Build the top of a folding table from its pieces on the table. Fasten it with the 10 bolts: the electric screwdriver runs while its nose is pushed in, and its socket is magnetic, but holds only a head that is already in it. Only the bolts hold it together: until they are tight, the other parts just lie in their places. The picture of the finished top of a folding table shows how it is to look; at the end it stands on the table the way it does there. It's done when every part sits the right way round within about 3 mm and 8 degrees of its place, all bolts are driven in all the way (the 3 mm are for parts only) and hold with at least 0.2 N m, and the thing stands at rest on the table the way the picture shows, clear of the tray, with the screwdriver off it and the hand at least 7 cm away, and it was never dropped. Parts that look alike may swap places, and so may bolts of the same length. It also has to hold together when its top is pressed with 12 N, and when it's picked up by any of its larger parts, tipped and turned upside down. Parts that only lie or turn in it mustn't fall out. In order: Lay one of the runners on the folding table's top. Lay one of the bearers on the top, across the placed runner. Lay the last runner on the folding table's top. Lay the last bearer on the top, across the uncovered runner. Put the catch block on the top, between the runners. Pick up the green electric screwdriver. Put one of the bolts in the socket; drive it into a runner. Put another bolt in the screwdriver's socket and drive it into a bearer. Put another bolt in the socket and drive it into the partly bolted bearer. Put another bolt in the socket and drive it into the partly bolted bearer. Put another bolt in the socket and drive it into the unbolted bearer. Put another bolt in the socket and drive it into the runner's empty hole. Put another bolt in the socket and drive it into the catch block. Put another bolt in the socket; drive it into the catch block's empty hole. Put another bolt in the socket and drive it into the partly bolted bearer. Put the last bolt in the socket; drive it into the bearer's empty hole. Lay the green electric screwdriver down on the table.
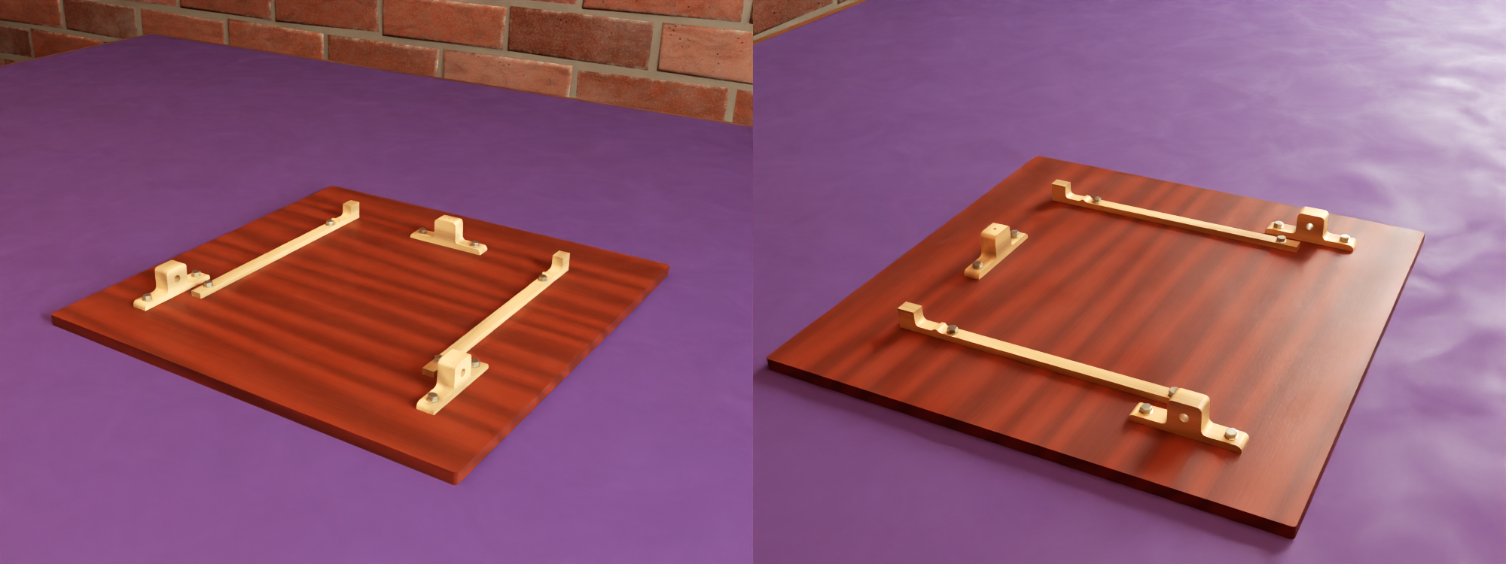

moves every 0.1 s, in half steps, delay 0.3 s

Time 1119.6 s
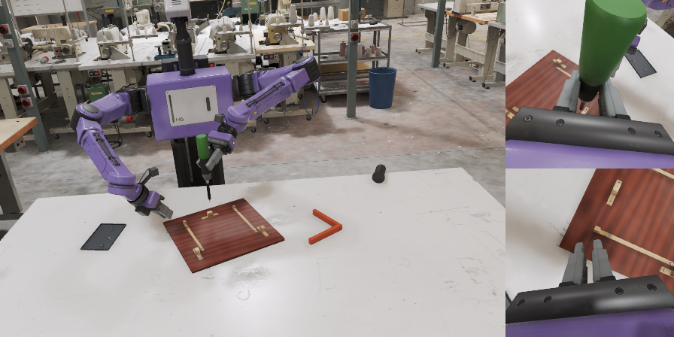C526 R414688555539581543588480456012e348612599 L449653570445547431422500562031e545599654

R432506507463462504500 L503540505
R432506507463462504500e438484529
R432506507464462503500
R433506506464464503500
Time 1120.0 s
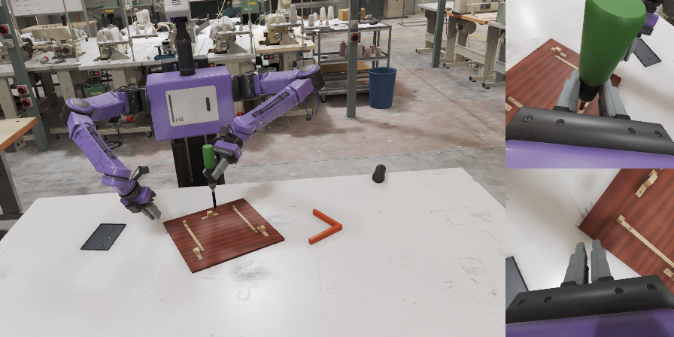C526 R404689556529590533595477479011e339607603 L451662572444547432423500563031e547607655

R433506506463464504500
R434506508464464506503 L501498502500500500500
R436504507464462506500
R436504507465462505496
